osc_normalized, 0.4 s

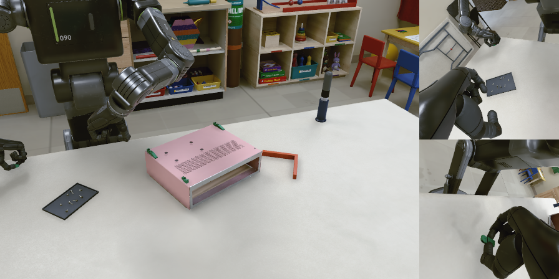R 166 -279 25, 16 14 -98, -65 76 0, 0, tips 17 36 106, 19 55 107, 7 44 64, -10 42 57, -22 41 52. L 474 39 254, -13 10 -99, 54 84 1, 21, tips 17 -22 106, 17 -72 107, 6 -44 74, -10 -41 66, -22 -39 59. Base. Camera 1391 8 792, -81 28 -52, 32 95 0

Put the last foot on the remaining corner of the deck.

[-0.007, 0.007, 0.130, 0.000, 0.000, 0.000, 0.99, 0.005, 0.012, -0.001, 0.000, 0.000, 0.000, 0.000, 0.000, 0.000, 0.000, 0.000, 0.000, 0.000, 0.000, 0.000, 0.000, 0.000, 0.000, 0.000, 0.000, 0.000, 0.55, 0.000, 0.000, 0.000, 0.000, 0.000, 0.000, 0.000, 0.000, 0.000, 0.000, 0.000, 0.000, 0.000, 0.000, 0.000, 0.000, 0.000, 0.000]
